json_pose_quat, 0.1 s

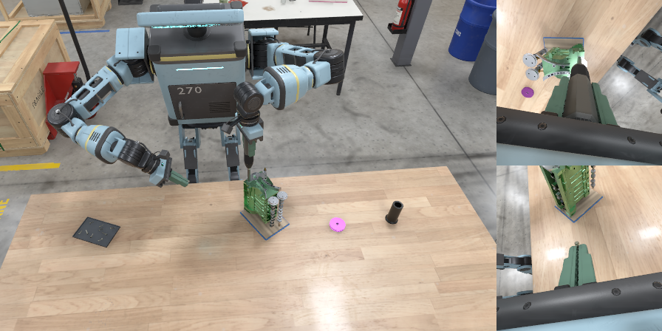R 459 -79 210, 7 74 -67, 100 -4 5, 2. L 449 152 343, 0 0 -100, -94 -35 0, 31. Base. Camera 1338 77 1191, -69 6 -72, 9 100 0
{"right": {"position": [0.459, -0.079, 0.210], "rotation": [0.261, -0.654, -0.640, -0.308], "gripper": 0.002}, "left": {"position": [0.449, 0.152, 0.343], "rotation": [0.001, -0.820, 0.572, 0.001], "gripper": 0.031}, "base": [0.000, 0.000, 0.000]}

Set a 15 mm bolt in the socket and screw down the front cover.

{"right": {"position": [0.453, -0.050, 0.222], "rotation": [0.279, -0.680, -0.591, -0.331], "gripper": 0.000}, "left": {"position": [0.450, 0.152, 0.338], "rotation": [0.002, -0.820, 0.572, 0.001], "gripper": 0.000}}
